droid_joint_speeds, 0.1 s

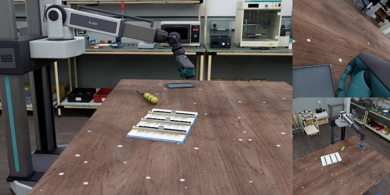R joints -1 79 159 -21 -58 38, 743 -31 802, -17 2 -99, 84 -51 -15, 0, tips 18 42 103, 20 53 102, 7 33 72, -8 29 65, -17 31 58. Torso joints 645. Base. Camera 720 -1754 1165, -11 96 -26, 99 11 0

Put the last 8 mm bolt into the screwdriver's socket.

[0.14, 0.00, -0.055, 0.29, 0.07, -0.51, 1.00, 0.000, 0.000, 0.000, 0.000, 0.000, 0.000, 0.000, 0.000, 0.000, 0.000, 0.000, 0.000, 0.000, 0.000, 0.000, 0.000, 0.000, 0.000, 0.00]
